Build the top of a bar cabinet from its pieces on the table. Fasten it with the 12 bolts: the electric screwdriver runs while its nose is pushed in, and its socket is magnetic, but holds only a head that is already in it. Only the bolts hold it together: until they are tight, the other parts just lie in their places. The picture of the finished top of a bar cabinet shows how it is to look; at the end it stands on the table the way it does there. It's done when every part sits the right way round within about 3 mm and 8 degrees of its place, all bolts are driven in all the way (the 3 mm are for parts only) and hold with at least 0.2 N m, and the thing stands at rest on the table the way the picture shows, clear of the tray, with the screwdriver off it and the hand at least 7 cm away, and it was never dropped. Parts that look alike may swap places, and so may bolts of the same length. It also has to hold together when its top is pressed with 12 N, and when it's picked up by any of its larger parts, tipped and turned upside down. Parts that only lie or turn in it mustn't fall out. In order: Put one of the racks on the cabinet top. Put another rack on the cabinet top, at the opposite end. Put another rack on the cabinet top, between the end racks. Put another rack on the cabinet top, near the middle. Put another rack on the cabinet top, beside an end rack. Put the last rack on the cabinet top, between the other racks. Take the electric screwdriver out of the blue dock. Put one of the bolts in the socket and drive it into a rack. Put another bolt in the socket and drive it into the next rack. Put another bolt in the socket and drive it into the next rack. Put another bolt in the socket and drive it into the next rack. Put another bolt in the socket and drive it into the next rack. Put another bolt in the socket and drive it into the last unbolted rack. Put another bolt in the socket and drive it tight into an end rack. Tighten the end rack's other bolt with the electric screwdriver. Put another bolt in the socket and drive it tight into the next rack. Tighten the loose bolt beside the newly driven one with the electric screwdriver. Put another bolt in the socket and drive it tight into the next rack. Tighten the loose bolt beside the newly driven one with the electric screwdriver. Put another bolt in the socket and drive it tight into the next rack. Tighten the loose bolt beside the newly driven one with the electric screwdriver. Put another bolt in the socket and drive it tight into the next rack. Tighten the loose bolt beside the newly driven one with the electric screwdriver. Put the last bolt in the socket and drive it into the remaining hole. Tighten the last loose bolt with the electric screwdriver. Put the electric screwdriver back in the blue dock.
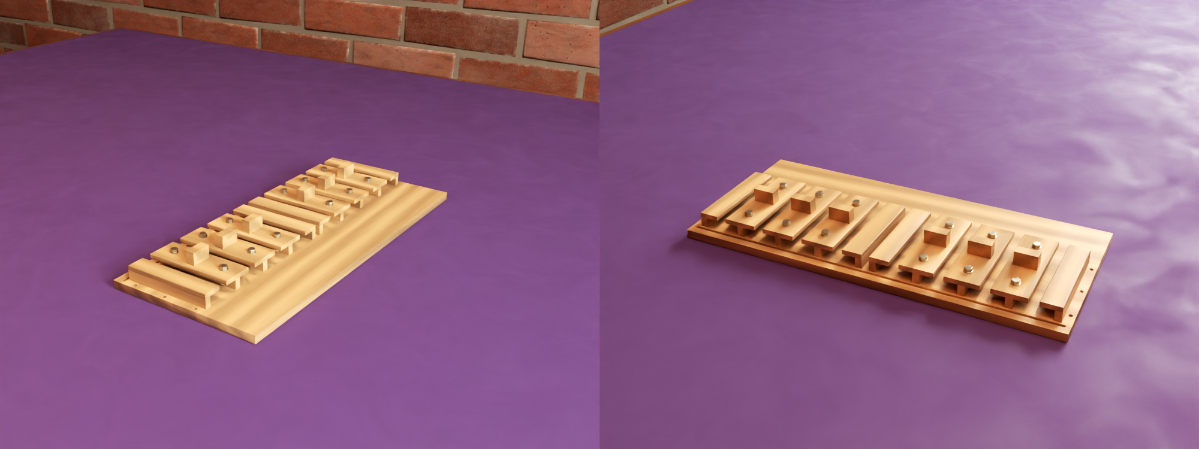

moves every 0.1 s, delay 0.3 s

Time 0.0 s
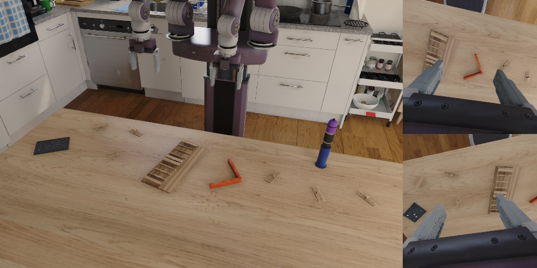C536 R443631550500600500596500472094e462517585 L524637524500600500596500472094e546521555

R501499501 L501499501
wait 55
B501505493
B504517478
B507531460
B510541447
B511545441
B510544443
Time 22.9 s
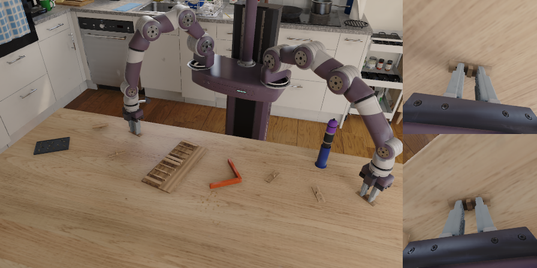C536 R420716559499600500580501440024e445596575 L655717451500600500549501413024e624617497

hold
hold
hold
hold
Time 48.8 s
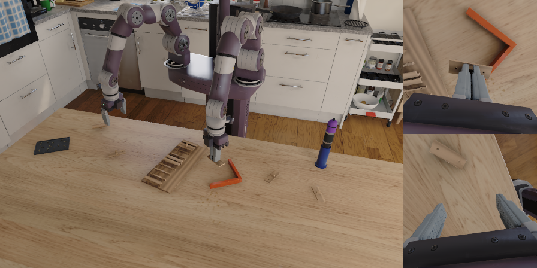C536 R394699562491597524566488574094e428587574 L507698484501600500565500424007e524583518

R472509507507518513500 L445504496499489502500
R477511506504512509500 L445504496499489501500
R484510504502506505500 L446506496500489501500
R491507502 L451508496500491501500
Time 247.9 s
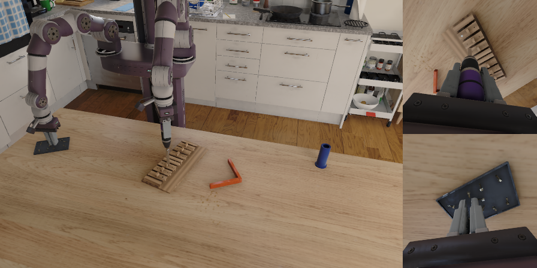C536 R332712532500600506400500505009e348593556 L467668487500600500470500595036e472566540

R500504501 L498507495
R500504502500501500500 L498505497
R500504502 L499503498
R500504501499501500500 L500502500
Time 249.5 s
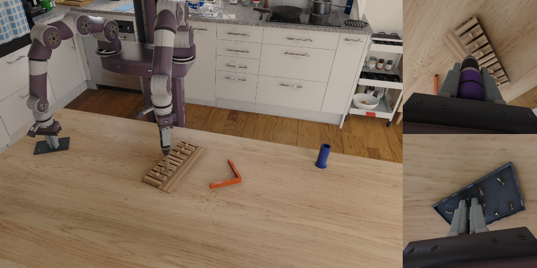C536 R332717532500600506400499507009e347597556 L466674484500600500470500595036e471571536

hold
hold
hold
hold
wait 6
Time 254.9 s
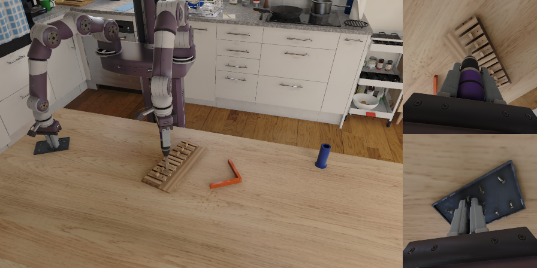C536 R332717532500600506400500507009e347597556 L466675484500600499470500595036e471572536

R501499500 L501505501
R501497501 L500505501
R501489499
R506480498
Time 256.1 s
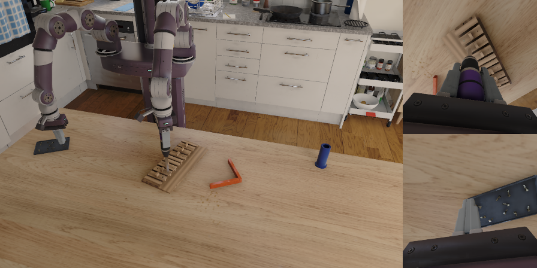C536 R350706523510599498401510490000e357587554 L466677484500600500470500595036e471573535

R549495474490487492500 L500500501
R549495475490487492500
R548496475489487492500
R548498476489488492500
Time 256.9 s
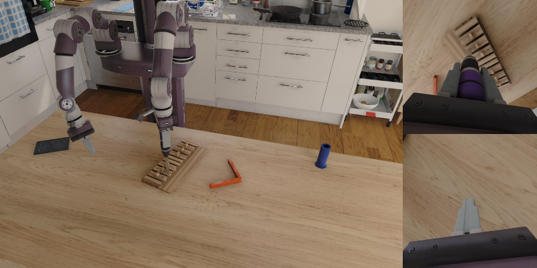C536 R391704502534592481415521451000e376592549 L466676484500600500470500595036e471572535

R549496476487488494500
R549497477487489495500
R549496476486490495500
R548497477486490495500
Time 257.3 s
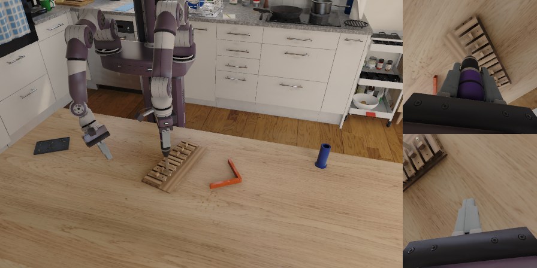C536 R411704492545585473427518434000e385598547 L466676484500600500470500595036e471572535

R548497478485490495500
R545498480486491495500
R539503482488492496500
R530509485491495498500
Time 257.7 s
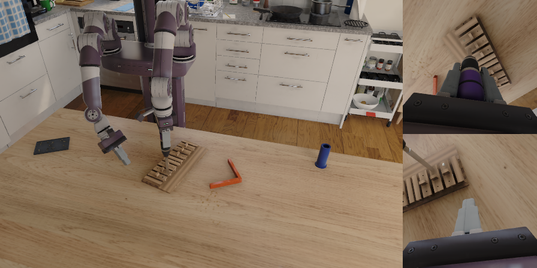C536 R432703482555576465439508421000e394606547 L466676484499600500470500595036e471572535

R520515489495497499500
R512517493497499499500
R506515496
R503511498
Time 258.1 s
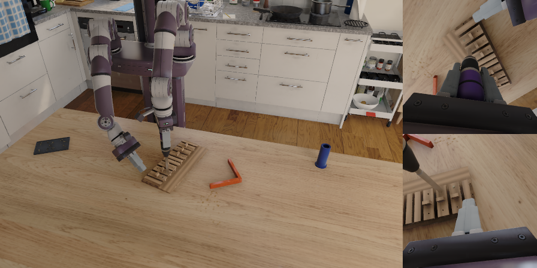C536 R445706476560570462446500416000e400618547 L466676484499600500470500595036e471572535

R500507500
R499505501
R498506502
hold
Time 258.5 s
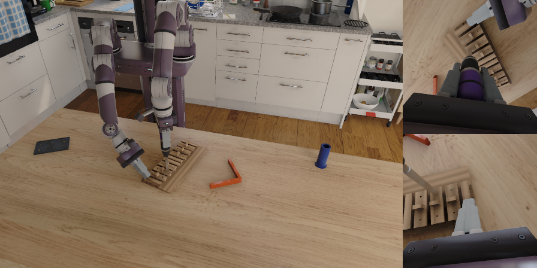C536 R447711474561569461447499415000e401625548 L466676484500600500470500595036e471572535

hold
R499507503
L500501501
hold
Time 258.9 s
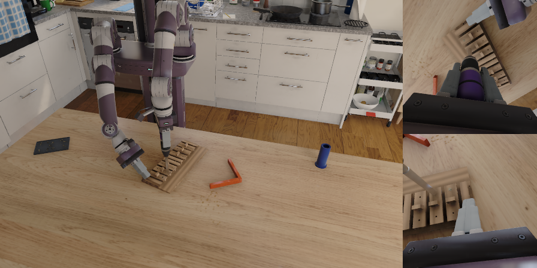C536 R447711474561568460446499416000e401626548 L466676484500600500470500595036e471572535

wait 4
L500500501
L500497501
L501490502
L502482504
L507477511500501499500
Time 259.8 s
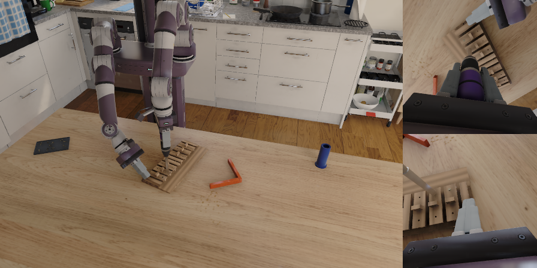C536 R447711473561568460446499416000e401626548 L466676484499600499470500595036e471572535

L511479520500503499500
R500505505 L516482530500505500500
R500501504 L520484538501506500500
R498494505 L522485543501507500500
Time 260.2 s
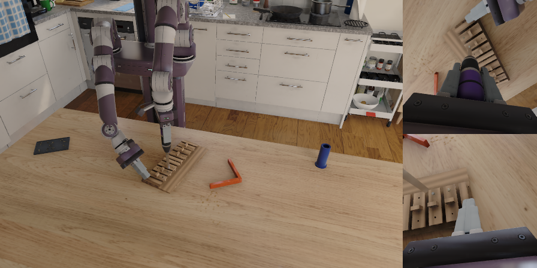C536 R447711473561568460446499416000e401626548 L468670487500600499471501596036e473565540

R495484507501500500514 L523485546501507500500
R486477510502501501509 L521486545501507500500
R476478516503502502500 L519487541501506499500
R465482521506503503500 L514490531500505499500
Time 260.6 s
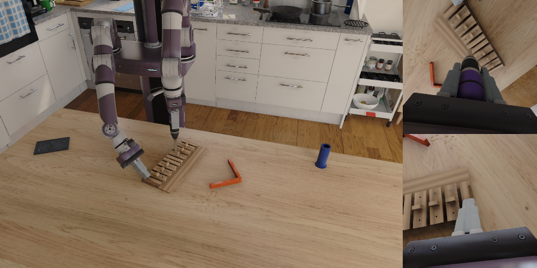C536 R446710474561569461446499416000e400621547 L477664502500600499480501598036e478554552

R457488525509505504500 L509493521500503500500
R453491526510506504500 L505495511501502500500
R452493527510506505500 L502497505
R451493527510506505500
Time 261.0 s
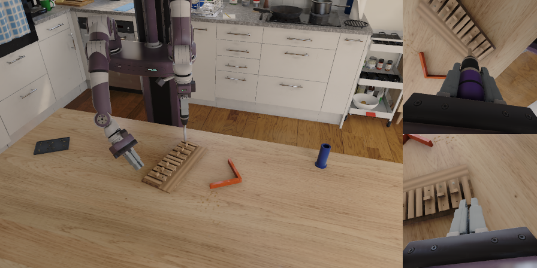C536 R435701481557573462443502418008e395605548 L484660517500600499488501599036e481548562

R451492527511507506500
R451492527510507506500
R451491526510507506500
R451492526510508506500
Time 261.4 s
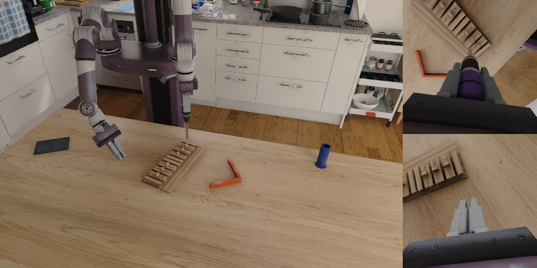C536 R416698491549581468435509425008e385593550 L485659519500600500489500599036e481547562

R451492525509508506500
R451493525509508507500
R450493526509508507500
R450491526509508507500
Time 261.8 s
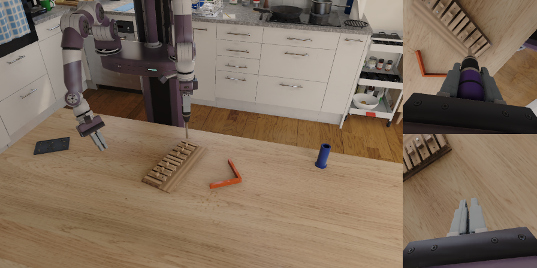C536 R395695502539589474426513434008e376583553 L485659519500600500489500599036e481547562

R451491527509508507500
R452491528508509507500
R451490529508509507500
R451491529508509508500
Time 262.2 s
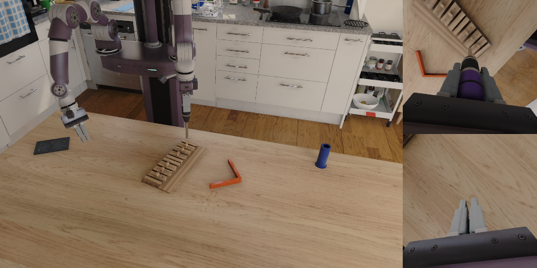C536 R375691512528594481418513445008e366576557 L485659519500600500489500599036e481547562

R452492528507509508500
R453493527507509508500
R453493525507509508500
R454494524507508508500
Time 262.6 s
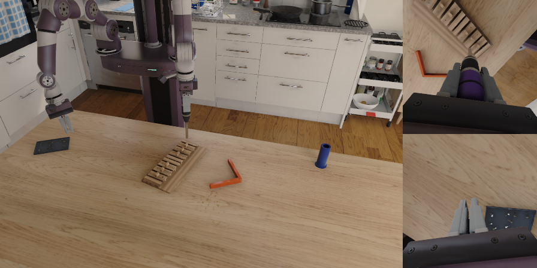C536 R355688523517598488410510457008e358570562 L485659519500600500489500599036e481547562

R456493522506508508500
R464494518505507507500
R475496513503505506500
R486498508
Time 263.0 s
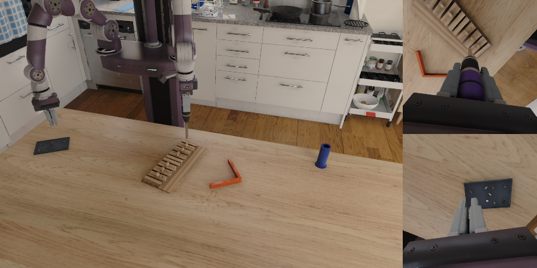C536 R336685533506600495405504469008e350568567 L485659519500600500489500599036e481547562

R494498504
hold
hold
hold
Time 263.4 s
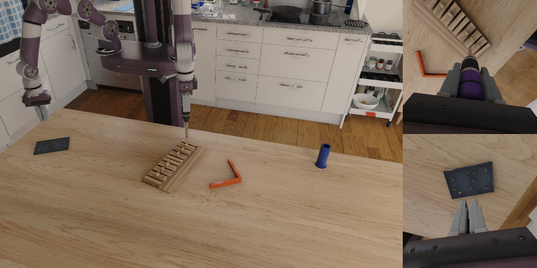C536 R327684537500600498403499474008e348567569 L485659519500600500489500599036e481547562

hold
hold
hold
hold
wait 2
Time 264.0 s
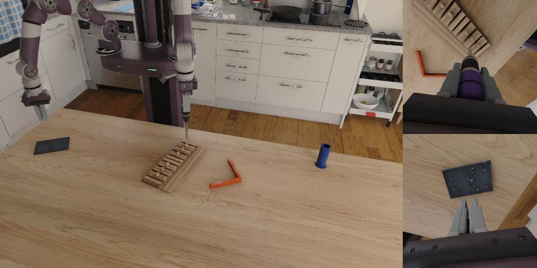C536 R327684537499600499403499474008e348567569 L485659519500600500489500599036e481547562

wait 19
R499501501500495500500
R498503501500487500500
R495506500500475500500
R493508499499463500500
R492510498499455500500
R492510498498451501500
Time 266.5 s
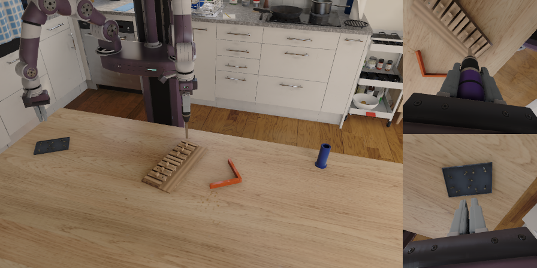C536 R326685537500600499410499456008e347569568 L485659519500600500489500599036e481547562

R493511498498449501500
R494511497498449501500
R495511496499449501500
R496510495499449501500
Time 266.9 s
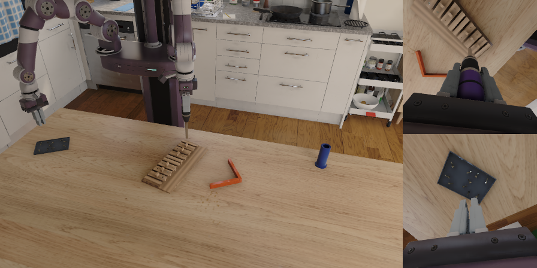C536 R322690536500600497459497409008e344573567 L485659519500600500489500599036e481547562

R498510495498449502500
R499511496498449502500
R500511497498449502500
R500510497498449502500
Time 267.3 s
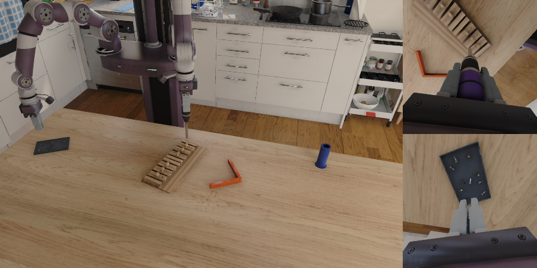C536 R320695534501600496532496405008e342579566 L485659519500600500489500599036e481547562

R501510499498449502500
R502509499498449503500
R500511501498452503500
R498513502498457503500
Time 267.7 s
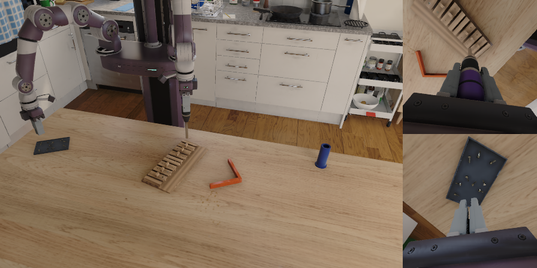C536 R320700532502600495588496453008e341583565 L485659519500600500489500599036e481547562

R492517504499468502500
R485519505499480502500
R485518506499491501500
R488514504
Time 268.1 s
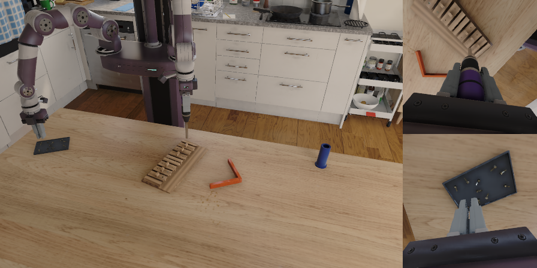C536 R319706533502600494599499512008e340589564 L485659519500600500489500599036e481547562

R493507503500500500500
R498502501
hold
hold
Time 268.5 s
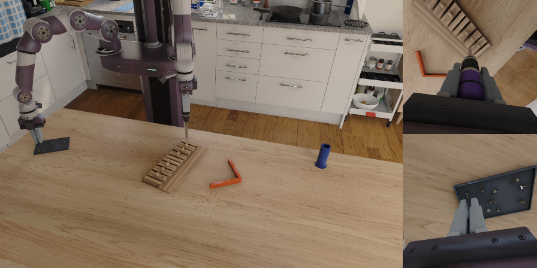C536 R314712534502600494598499520008e336595565 L485659519500600500489500599036e481547562

hold
hold
hold
hold
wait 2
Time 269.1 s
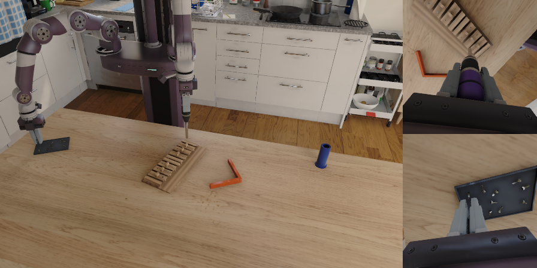C536 R314713534502600494598499520008e336595565 L485659519500600500489500599036e481547562

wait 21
R500500501
R501502500500499500500
R501505500
R501508499500499500500
R500508500
R500506500
R501504501
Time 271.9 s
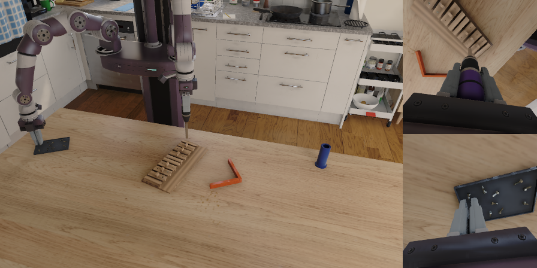C536 R314715534502600494598499521008e336598564 L485659519500600500489500599036e481547562

R501502501
hold
hold
hold
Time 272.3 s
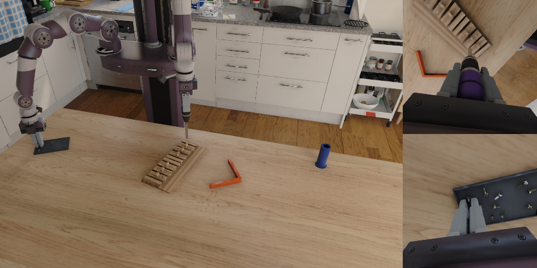C536 R314717533502600494598499521008e336600564 L485659519500600500489500599036e481547562

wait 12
R501499501500499500492
L498498501499500501500
L494498501499500503500
L489497501499500505500
L484497501499500507500
R500496501 L479498502499500510500
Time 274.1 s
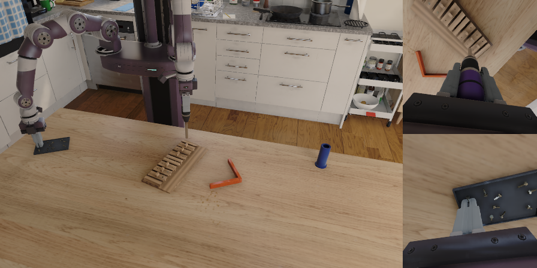C536 R314717533502600494598499522002e336600564 L484659519499600499489501599036e481547563

R500491501 L475499502499500512500
R504486499500502500500 L472499502499500514500
R509484498500505498500 L469500502498500515500
R516482496501510496500 L469501502498500515500
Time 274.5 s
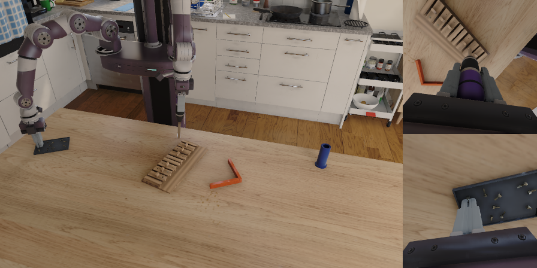C536 R314716533502600494598499522002e336598564 L476659519487599498489501599036e480547563

R524482494502514495500 L469502503498500515500
R533484491503519493500 L468503503498500515500
R540488489504524491500 L467505502498500516500
R545492488505528489500 L467505501498500516500
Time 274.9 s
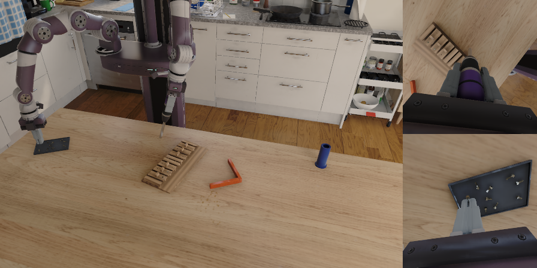C536 R319710532505600494599496512002e339592563 L463660519468595496489501599036e480550562

R549496488506530489500 L468506501498500515500
R551498488508530489500 L468507502498500514500
R552498489509530489500 L468508502499500514500
R553497489509529489500 L471509502499500512500
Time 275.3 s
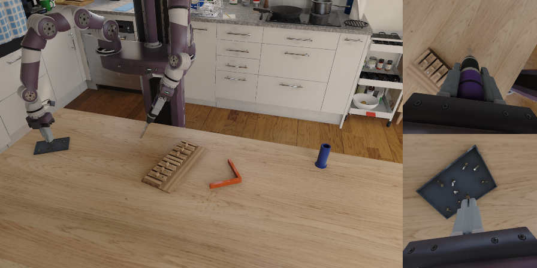C536 R335706527515599497596485475002e347589559 L449663519448585493489501599036e478556559

R553496490510529489500 L473510502499500510500
R553496491512529490500 L478510501499500507500
R553497491513529490500 L483509501499500505500
R552497491513528491500 L489506501
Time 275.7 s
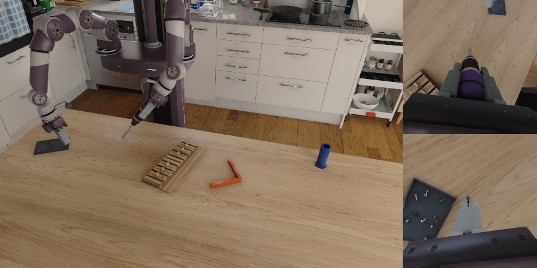C536 R357705522529596500573478436002e356590554 L436668520434575492489500599036e475564555

R551497491513527491500 L493504501
R545497492512523492500 L497501501
R537497494510518493500
R527497496508513495500
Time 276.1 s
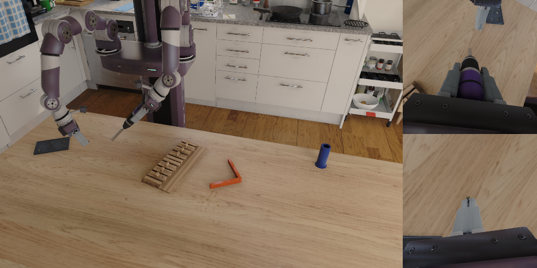C536 R379704518541591504538487409002e366592549 L429672519430571492489501599036e473568553

R518498498506510497500
R510500500
R504500500501502499500
R501499501
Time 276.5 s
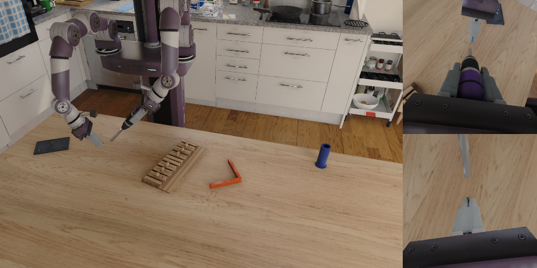C536 R393703515549587505514498401002e371594547 L429672519430571492489501599036e473568553

hold
R500499501499500500500
hold
hold
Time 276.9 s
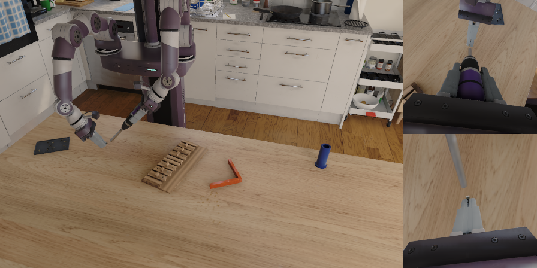C536 R395703515551586505511500401002e372594547 L429672519430571492489501599036e473568553

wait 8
R503499501
R509498502
R512497503
R509496503
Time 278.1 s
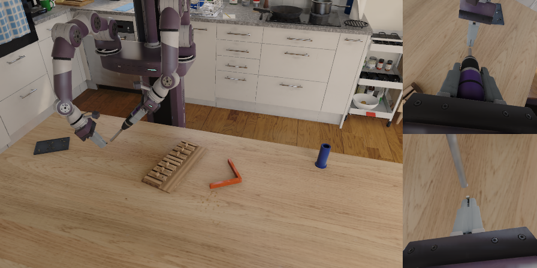C536 R395703515551586505511499401002e372594547 L429672519430571492489501599036e473568553

R504495502
R502495501
R502497502
R502500502
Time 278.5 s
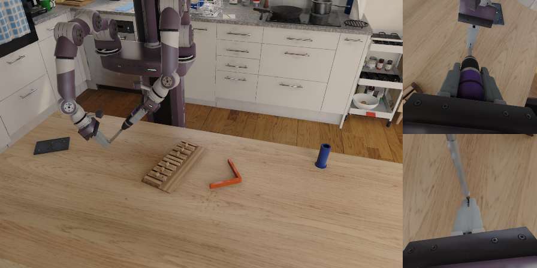C536 R399702516551586505511499401002e374592547 L429672519430571492489501599036e473568553

R502500503 L500499501
R500498503
R498496503
R498496501
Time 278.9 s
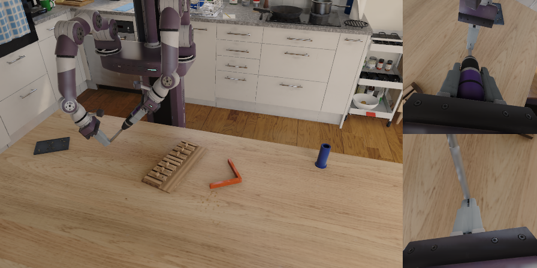C536 R399702516551586505511499401002e375592547 L429672519430571492489501599036e473568553

R499497499
R500498498
R502499498
R503501500
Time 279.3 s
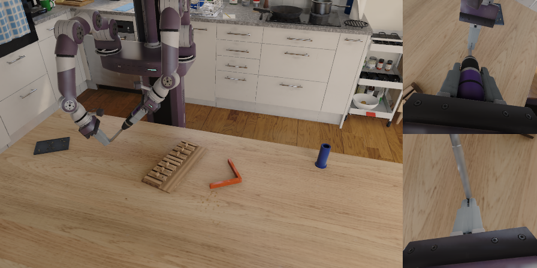C536 R399701516550586505511499401002e374591548 L429672519430571492489501599036e473568553

R502501502
R501500504
R500498504
R499498504
